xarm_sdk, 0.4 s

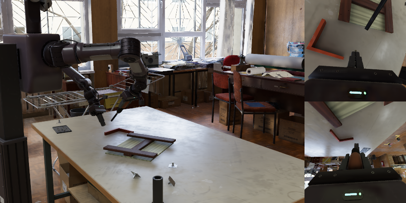R 494 -128 231, 1 71 -70, -100 1 -1, 35. L 487 65 83, 0 -58 -81, -92 -32 23, 2. Base. Camera -688 -1566 651, 68 70 -21, 71 -70 0
right.set_servo_cartesian([494.4, -127.7, 231.2, -179.5, 45.2, -90.0])
right.set_gripper_position(267)
left.set_servo_cartesian([487.1, 65.0, 83.4, 164.3, -32.6, -62.2])
left.set_gripper_position(12)
base.move(0.0, 0.0, 0.0)

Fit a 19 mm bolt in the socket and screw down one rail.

right.set_servo_cartesian([494.2, -128.2, 232.0, -179.5, 45.3, -90.0])
right.set_gripper_position(0)
left.set_servo_cartesian([494.7, 23.0, 98.4, 179.2, -38.7, -89.0])
left.set_gripper_position(0)
